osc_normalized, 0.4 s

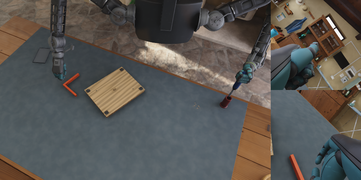R 260 -588 127, 0 1 -100, 100 0 0, 3, tips 17 34 106, 18 60 108, 6 43 74, -10 40 66. L 315 354 337, 27 -96 10, -95 -28 -11, 0, tips 55 -100 78, 22 -33 64, 5 -30 61, -11 -28 61. Base. Camera 987 -72 1172, -54 -5 -84, -10 100 0

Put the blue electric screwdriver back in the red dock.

[0.000, 0.000, 0.000, 0.000, 0.000, 0.000, 0.95, 0.000, 0.000, 0.000, 0.000, 0.000, 0.000, 0.000, 0.000, 0.000, 0.000, 0.000, 0.000, -0.007, 0.079, -0.113, 0.018, 0.018, 0.086, 1.00, 0.000, 0.000, 0.000, 0.000, 0.000, 0.000, 0.000, 0.000, 0.000, 0.000, 0.000, 0.000, 0.000, 0.000, 0.000]
